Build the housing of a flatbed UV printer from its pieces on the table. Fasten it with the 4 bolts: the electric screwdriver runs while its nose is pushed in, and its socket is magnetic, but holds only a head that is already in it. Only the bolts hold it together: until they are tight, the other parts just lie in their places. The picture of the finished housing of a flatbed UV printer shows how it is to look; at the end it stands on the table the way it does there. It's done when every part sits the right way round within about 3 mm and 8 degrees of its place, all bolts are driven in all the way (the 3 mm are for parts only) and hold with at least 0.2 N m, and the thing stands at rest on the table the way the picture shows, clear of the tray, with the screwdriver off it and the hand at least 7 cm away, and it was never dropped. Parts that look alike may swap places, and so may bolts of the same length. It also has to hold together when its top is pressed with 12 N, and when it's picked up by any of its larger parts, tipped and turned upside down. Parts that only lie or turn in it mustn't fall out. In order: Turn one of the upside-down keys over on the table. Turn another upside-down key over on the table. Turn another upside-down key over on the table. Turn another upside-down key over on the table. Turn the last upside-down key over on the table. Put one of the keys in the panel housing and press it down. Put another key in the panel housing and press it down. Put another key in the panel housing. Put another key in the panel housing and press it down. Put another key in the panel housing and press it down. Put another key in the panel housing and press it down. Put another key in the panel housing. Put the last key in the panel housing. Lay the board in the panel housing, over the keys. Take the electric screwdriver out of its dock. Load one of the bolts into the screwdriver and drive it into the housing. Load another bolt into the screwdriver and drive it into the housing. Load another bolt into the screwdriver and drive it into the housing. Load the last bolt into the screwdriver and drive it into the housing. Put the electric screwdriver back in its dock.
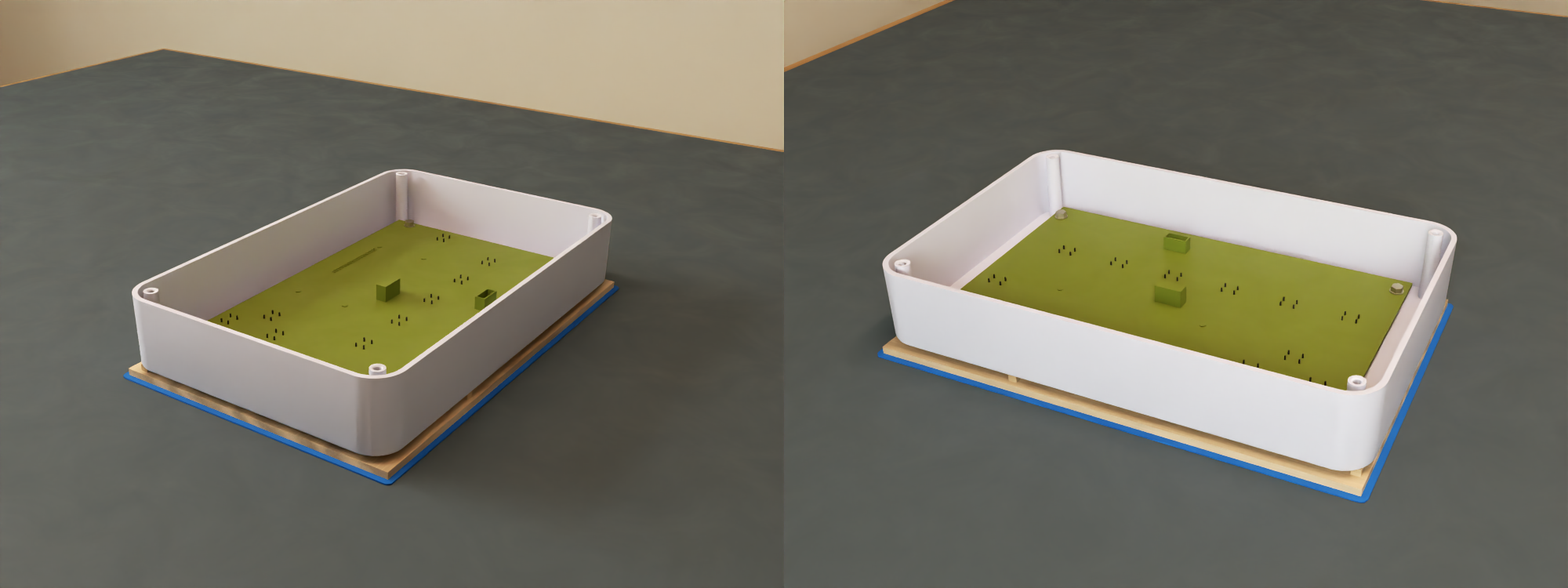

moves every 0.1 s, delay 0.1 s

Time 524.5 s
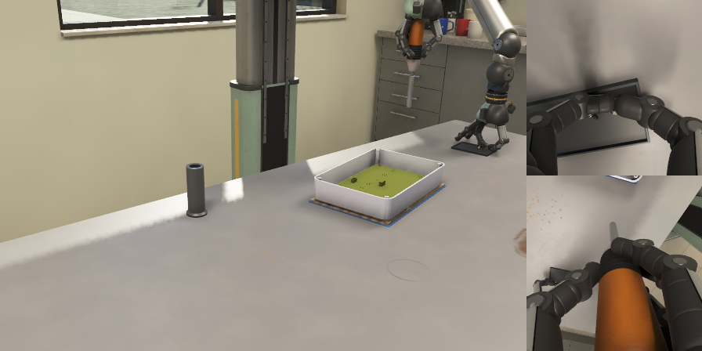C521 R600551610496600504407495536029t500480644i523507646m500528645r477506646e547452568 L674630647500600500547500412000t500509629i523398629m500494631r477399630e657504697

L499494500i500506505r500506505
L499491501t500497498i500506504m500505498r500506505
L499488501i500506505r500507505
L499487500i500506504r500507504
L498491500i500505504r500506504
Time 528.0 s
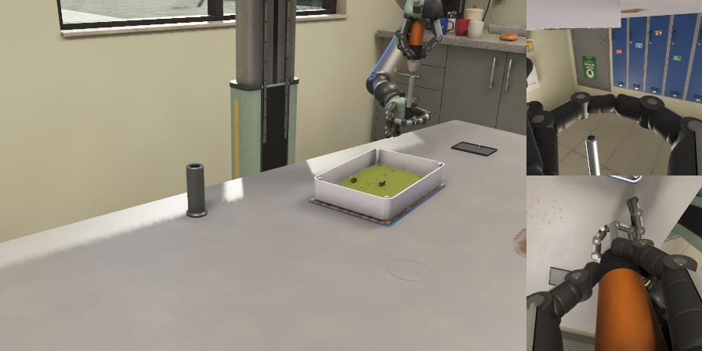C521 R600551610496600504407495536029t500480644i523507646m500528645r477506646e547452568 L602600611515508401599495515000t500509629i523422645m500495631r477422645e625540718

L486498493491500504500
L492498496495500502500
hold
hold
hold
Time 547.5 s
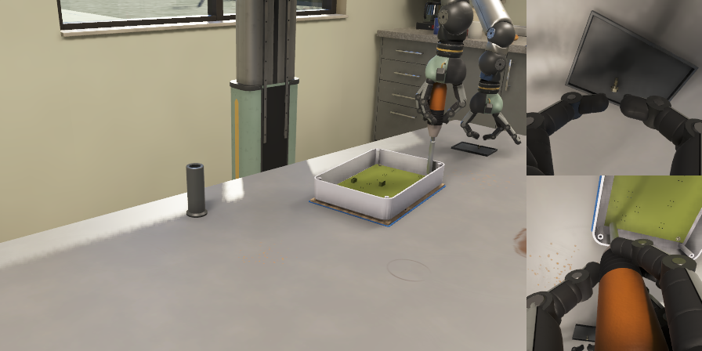C521 R607585571496600503407495537029t500481644i523506646m500528645r477506646e546472564 L667623649500600500407500537009t500514629i523398629m500487631r477399631e658498702

R498498499
R499498498
R500498499
R501498501
R500499502
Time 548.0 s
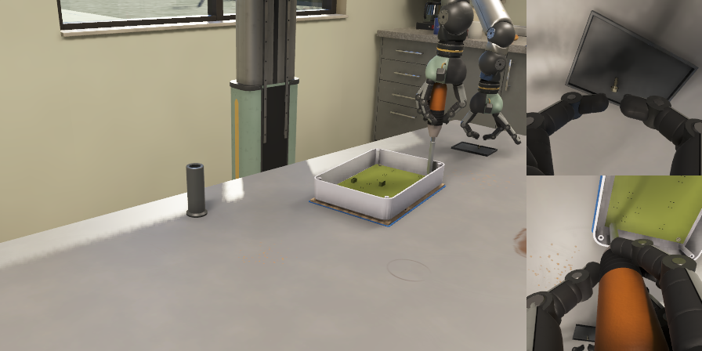C521 R607585571496600503407495537029t500481644i523506646m500528645r477506646e546472564 L667623649500600500407500537009t500514629i523398629m500487631r477399631e658498702

R499499503
R497498503
R495498501
R495498498
R497498497
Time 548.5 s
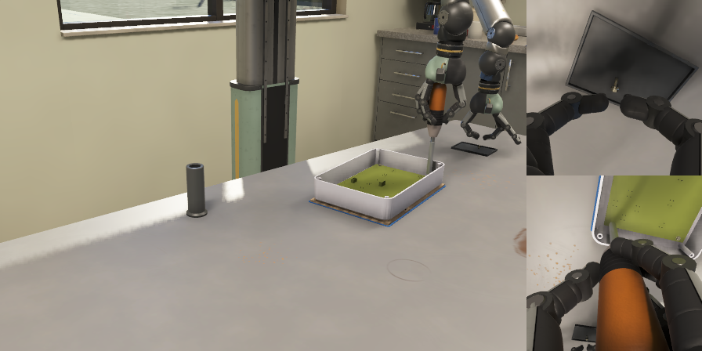C521 R607585572496600503407495537029t500481644i523506646m500528645r477506646e546472564 L667623649500600500407500537009t500514629i523398629m500487631r477399631e658498702

R499498498
R501498499
R500498501
R499498502
R498498502
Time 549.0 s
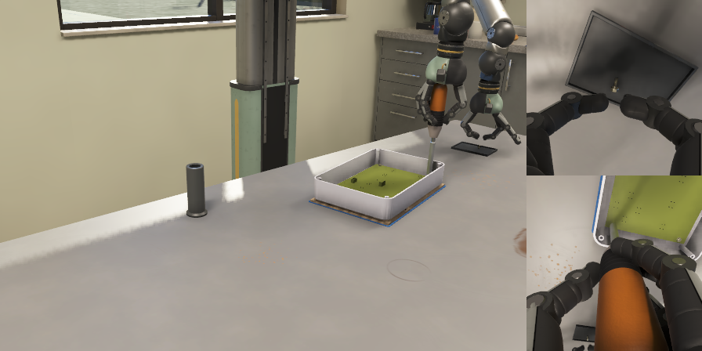C521 R607585571495600503407495537029t500481644i523506646m500528645r477506646e546473564 L667623649500600500407500537009t500514629i523398629m500487631r477399631e658498702

hold
hold
hold
hold
hold
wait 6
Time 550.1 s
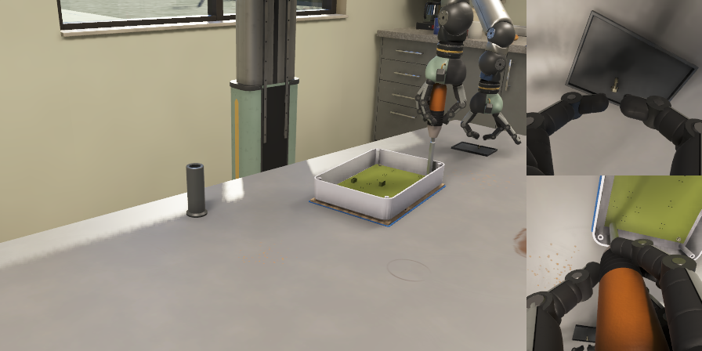C521 R607585571496600503407495537029t500481644i523506646m500528645r477506646e546473564 L667623649500600500407500537009t500514629i523398629m500487631r477399631e658498702

R498500501
R498502501
R498503500i500489495
R498503500
R498504500
R498505500
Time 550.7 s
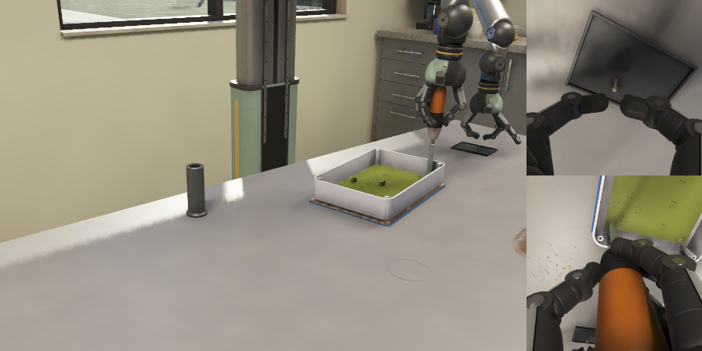C521 R607587571496600503407495537029t500481644i523506646m500528645r477506646e547474564 L667623649500600500407500537009t500514629i523398629m500487631r477399631e658498702

R498504501
R498504501
hold
R497504500
R497504500
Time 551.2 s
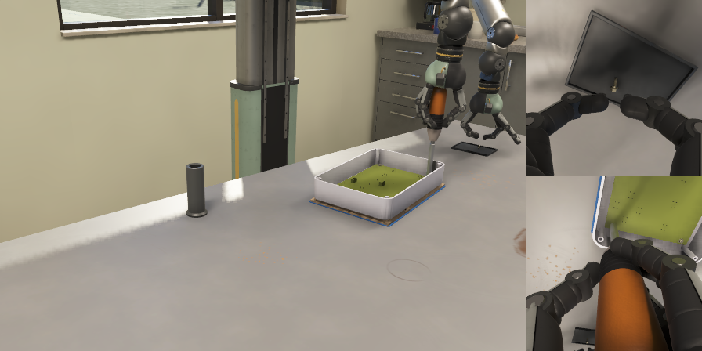C521 R607588571495600503407495537029t500481644i523506646m500528645r477506646e547474565 L667623649500600500407500537009t500514629i523398629m500487631r477399631e658498702

R498505500
hold
R497505501
R497506501
hold
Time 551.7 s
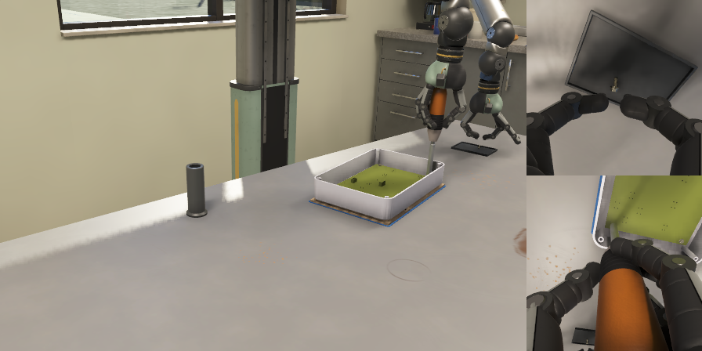C521 R607588571495600503407495537029t500481644i523506646m500528645r477506646e547475565 L667623649500600500407500537009t500514629i523398629m500487631r477399631e658498702

hold
hold
hold
hold
hold
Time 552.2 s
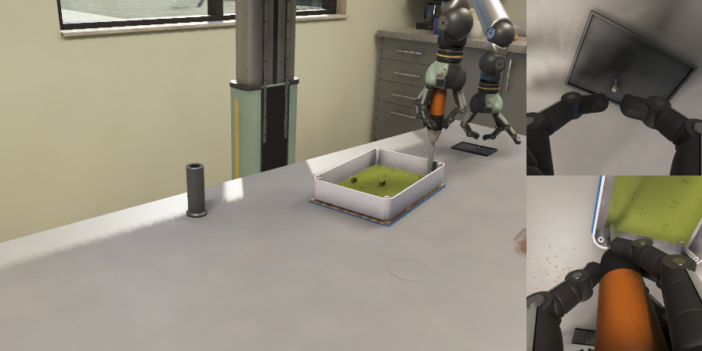C521 R607588571495600503407495537029t500481644i523506646m500528645r477506646e547475565 L667623649500600500407500537009t500514629i523398629m500487631r477399631e658498702

hold
hold
hold
hold
hold
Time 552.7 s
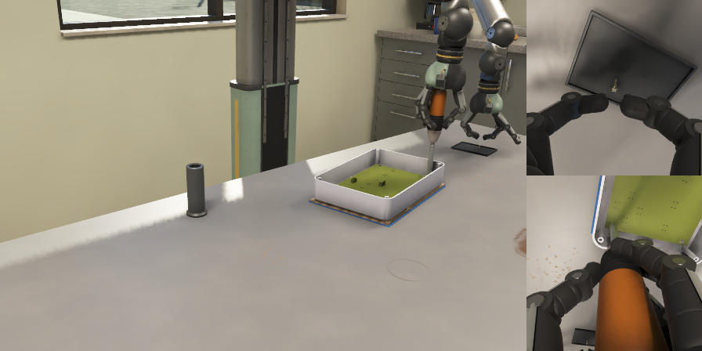C521 R607588571495600503407495537029t500481644i523506646m500528645r477506646e547475565 L667623649500600500407500537009t500514629i523398629m500487631r477399631e658498702

hold
hold
hold
hold
hold
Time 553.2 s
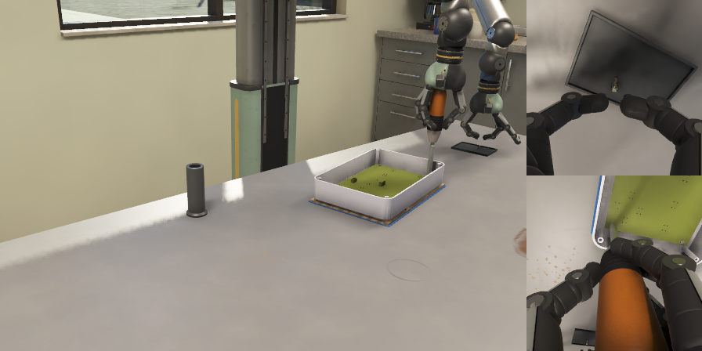C521 R607589571495600503407495536029t500481644i523506646m500528645r477506646e547475565 L667623649500600500407500537009t500514629i523398629m500487631r477399631e658498702

hold
hold
Rr500491496
hold
hold
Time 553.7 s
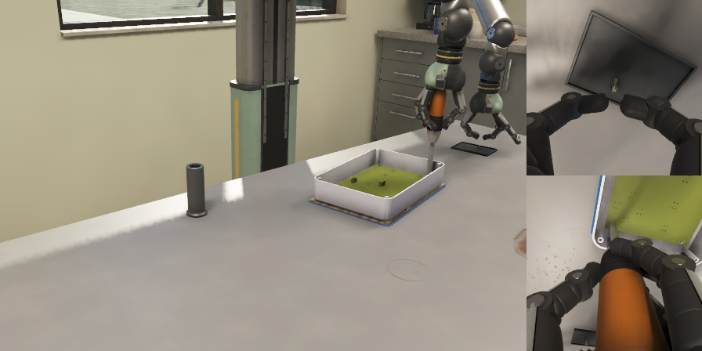C521 R607589571496600503407495536029t500481644i523506646m500528645r477506646e547475565 L667623649500600500407500537009t500514629i523398629m500487631r477399631e658498702

hold
hold
Rr500493497
hold
hold
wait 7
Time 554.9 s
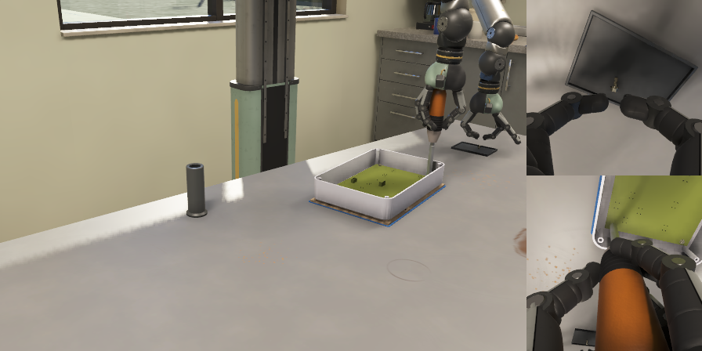C521 R607589571496600503407495537029t500481644i523506646m500528645r477506646e547475565 L667623649500600500407500537009t500514629i523398629m500487631r477399631e658498702

hold
hold
hold
hold
hold
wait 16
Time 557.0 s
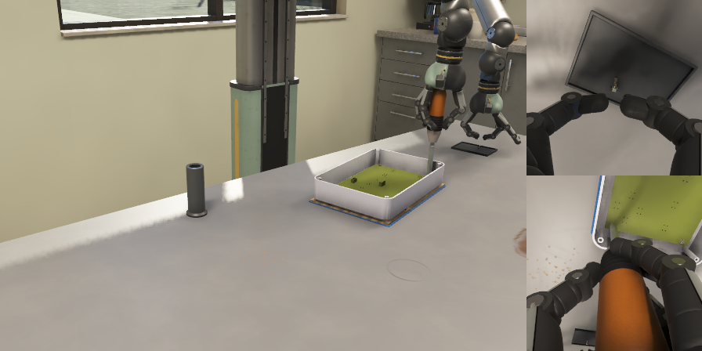C521 R607589571496600503407495537029t500481644i523506646m500528645r477506646e547475565 L667623649500600500407500537009t500514629i523398629m500487631r477399631e658498702

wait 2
R498502500
R498499500
R497496501
R497495501
R498494500
R498489500
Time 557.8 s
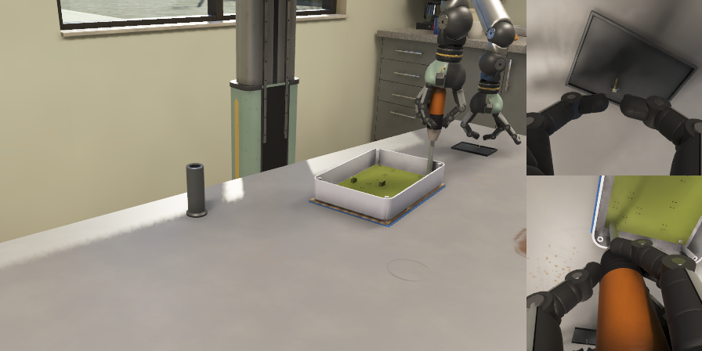C521 R607588571496600503407495537029t500481644i523506646m500528645r477506646e547474564 L667623649500600500407500537009t500514629i523398629m500487631r477399631e658498702

R498482501
R498472501
R497464503
R496460510
R495461523
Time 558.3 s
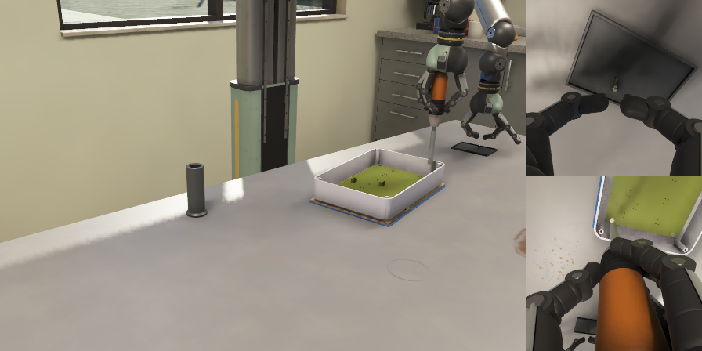C521 R607576572496600503407495537029t500481644i523506646m500528645r477506646e545467562 L667623649500600500407500537009t500514629i523398629m500487631r477399631e658498702

R492467536
R490474545e504483507
R490477548
R491477548
R492478546
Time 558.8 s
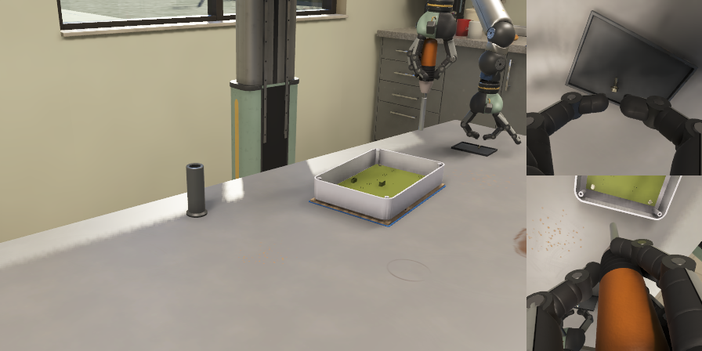C521 R603559594496600502407495537029t500481644i523506646m500528645r477506646e545455564 L667623649500600500407500537009t500514629i523398629m500487631r477399631e658498702

R493480539
R494485529
R495490519
R497495508
hold
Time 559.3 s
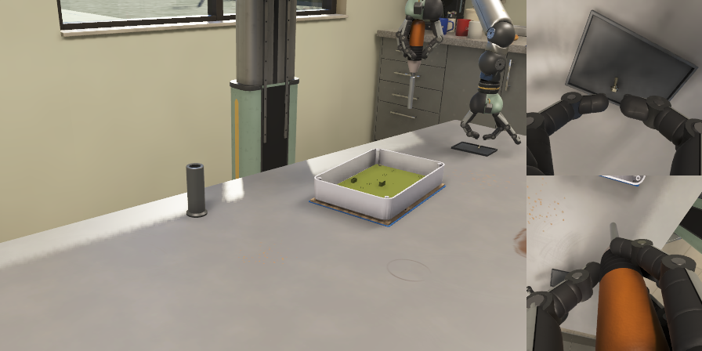C521 R601551610496600502407495537029t500481644i523506646m500528645r477506646e548452568 L667623649500600500407500537009t500514629i523398629m500487631r477399631e658498702

hold
hold
hold
hold
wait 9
L498504499500502500500
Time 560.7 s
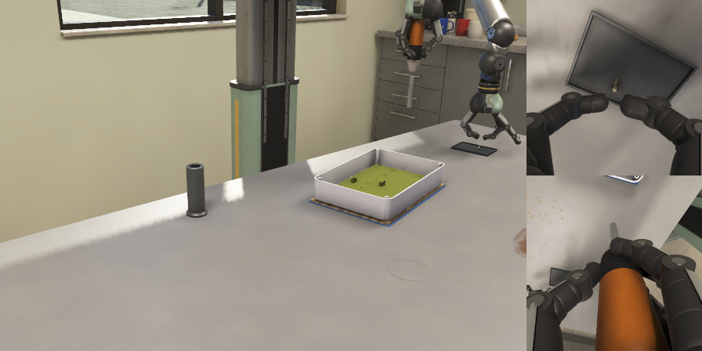C521 R601552610496600503407495537029t500481644i523506646m500528645r477506646e548452568 L667623649500600500407500537009t500514629i523398629m500487631r477399631e658498702

L497510497500506500500
L497512497500506500500
L498511498500504499500
L499508500
L499507500
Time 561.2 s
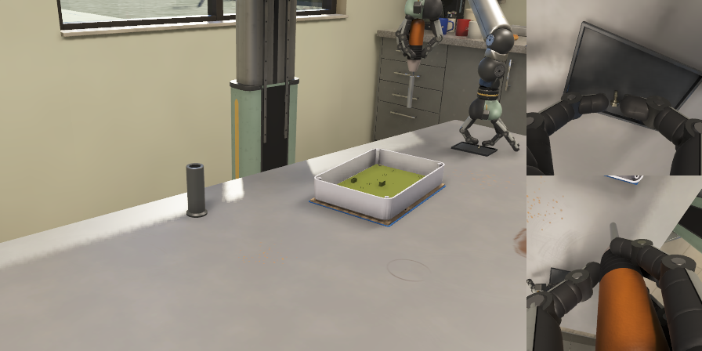C521 R601552610496600503407495537029t500481644i523506646m500528645r477506646e548452568 L667628648500600500410500544009t500514629i523398629m500487631r477399631e657502699

L498504500
hold
L499499501500500500500
Lt500498500m500503500r500498498
Lt500495500m500506500
hold
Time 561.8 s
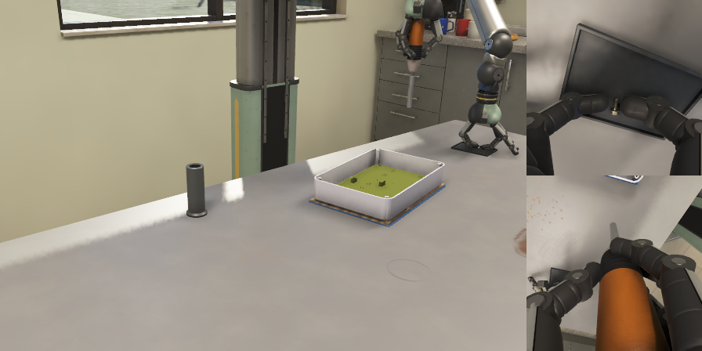C521 R601552610496600503407495537029t500481644i523506646m500528645r477506646e548452568 L667630648500600500410500544007t500514629i523398629m500489631r477399631e657503698

Lt500495500m500506500r500498498
Lt500496500
L499498500t500496500
L499497500t500500499i500501501m500503498r500498498
Lt500498497i500504504m500506496r500501501
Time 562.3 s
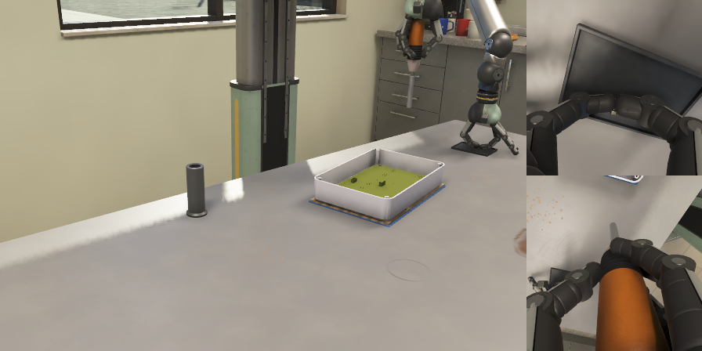C521 R601552610496600503407495537029t500481644i523506646m500528645r477506646e548452568 L667630648500600500410500544000t500509630i523398629m500494632r477400631e657503698

L499497500i500506505r500504503
L499494500t500496497i500506505m500507496r500506504
L499491500t500496498i500506505m500506497r500505504
L498488500i500506505r500507505e503492500
L498487501i500507505r500507504
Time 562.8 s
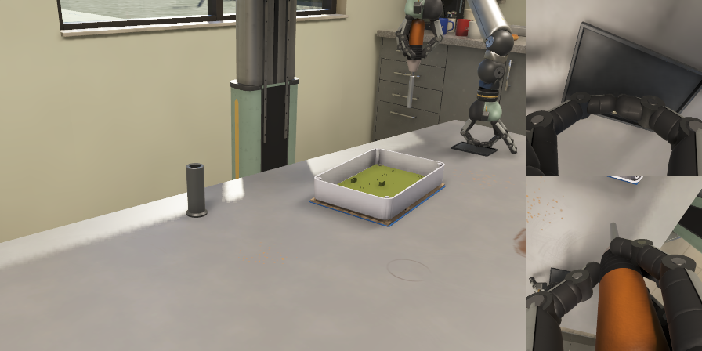C521 R601552610496600503407495537029t500481644i523506646m500528645r477506646e548452568 L667627648500600500410500544000t500510629i523404635m500494631r477406636e658500699

Li500503502r500504503
L499497500r500504502
Li500502501r500504502
Li500503502r500501501
Li500504502r500503501
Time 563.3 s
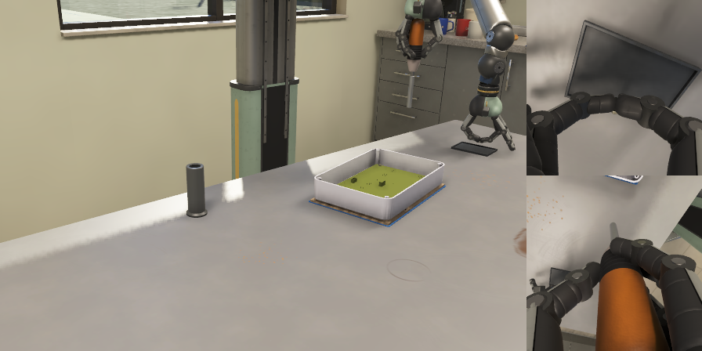C521 R601552610496600503407495537029t500481644i523506646m500528645r477506646e548452568 L667625648500600500410500544000t500510629i523409639m500494631r477414641e658499700

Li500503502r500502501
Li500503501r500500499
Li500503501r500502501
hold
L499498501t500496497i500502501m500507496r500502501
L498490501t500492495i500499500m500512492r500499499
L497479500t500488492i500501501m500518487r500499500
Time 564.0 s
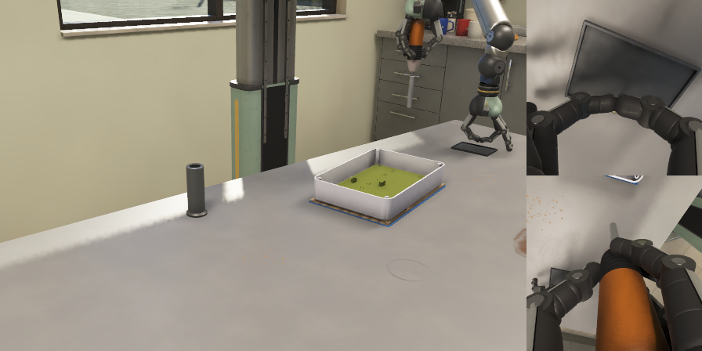C521 R601552610496600503407495537029t500481644i523506646m500528645r477506646e548452568 L667624648500600500410500544000t500510629i523416642m500494631r477417643e658499700

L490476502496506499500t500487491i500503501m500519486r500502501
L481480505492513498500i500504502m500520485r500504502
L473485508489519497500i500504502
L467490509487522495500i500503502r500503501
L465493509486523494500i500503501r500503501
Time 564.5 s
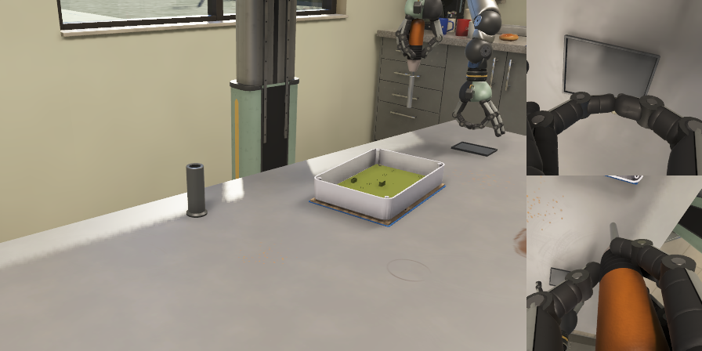C521 R601552610496600503407495537029t500481644i523506646m500528645r477506646e548452568 L658614650502599487422510562000t500509629i523420644m500494631r477420644e659492713

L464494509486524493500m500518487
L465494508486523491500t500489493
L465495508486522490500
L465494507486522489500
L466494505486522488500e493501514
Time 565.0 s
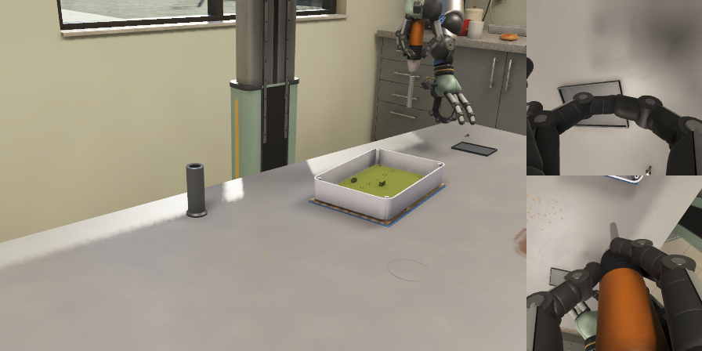C521 R601552610496600503407495537029t500481644i523506646m500528645r477506646e548452568 L639611654506592460458538582000t500507628i523422645m500497630r477422645e654490731

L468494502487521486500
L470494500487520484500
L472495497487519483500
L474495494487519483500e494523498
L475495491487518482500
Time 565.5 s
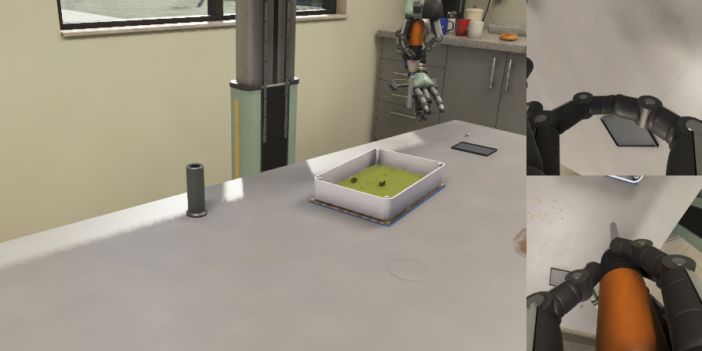C521 R601552610496600503407495537029t500481644i523506646m500528645r477506646e548452568 L623608653510577437504563578000t500507628i523422645m500497630r477422645e651494735

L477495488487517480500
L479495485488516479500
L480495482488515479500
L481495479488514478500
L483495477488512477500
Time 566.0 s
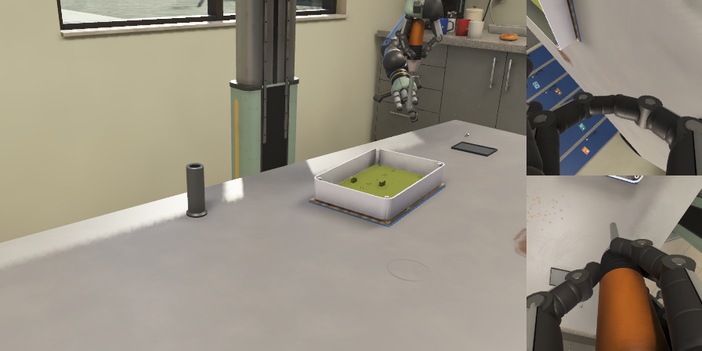C521 R601552610496600503407495537029t500481644i523506646m500528645r477506646e548452568 L611605644512554417554567551000t500507628i523422645m500497630r477422645e646513729

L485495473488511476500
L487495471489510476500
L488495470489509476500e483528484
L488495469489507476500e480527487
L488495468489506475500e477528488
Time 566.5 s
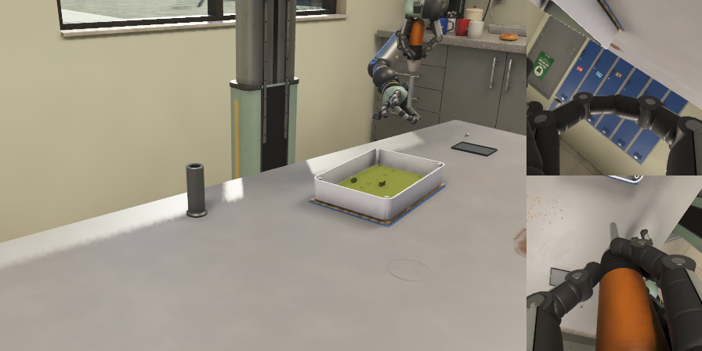C521 R601551610496600503407495537029t500481644i523506646m500528645r477506646e548452568 L605603629514531406584546528000t500507628i523422645m500497630r477422645e640526721

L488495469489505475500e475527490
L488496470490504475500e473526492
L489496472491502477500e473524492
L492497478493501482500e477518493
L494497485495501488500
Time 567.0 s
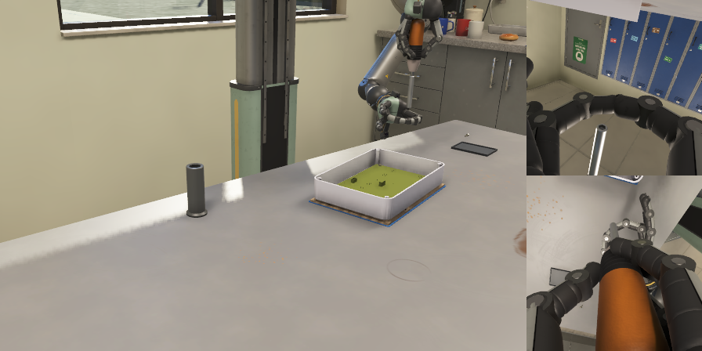C521 R601551610496600503407495537029t500481644i523506646m500528645r477506646e548452568 L599600611515504401599506515000t500507628i523422645m500497630r477422645e623542715

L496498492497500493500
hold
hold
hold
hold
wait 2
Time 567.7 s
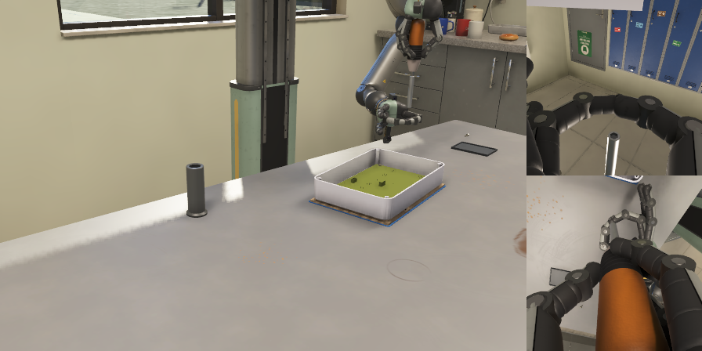C521 R601552610496600503407495537029t500481644i523506646m500528645r477506646e548452568 L599600609515500401599500515000t500507628i523422645m500497630r477422645e621544714

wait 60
L501500505502500503500t500486490m500522483
L504501513505500507500m500523482
L509502524508499512500t500488492i500503502m500519486r500503502
L513503533511498517500t500486490i500502501m500522483r500502501
L515504538514497521500t500485489i500501500m500523481r500501500
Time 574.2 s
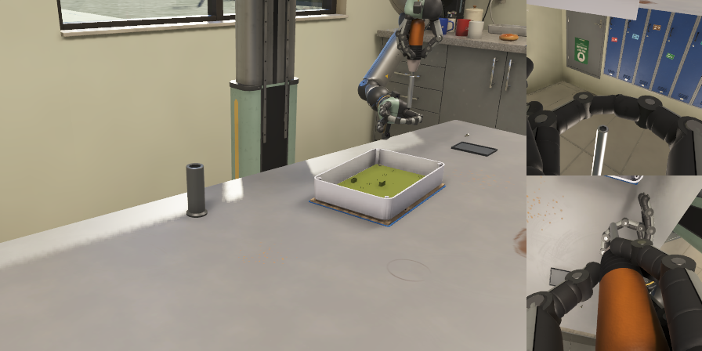C521 R601552610496600503407495537029t500481644i523506646m500528645r477506646e548452568 L601601615516509402598509516000t500507628i523423645m500497630r477423645e625539719

L516504540515496522500i500499500
L517504541515495522500t500488492i500501501m500519486r500502501
L517505540515493522500t500486490i500501500m500522483r500500501
L518505539516492521500t500488491i500498499m500520485r500497499
L521505538516491520500t500494495i500487493m500510492r500487493
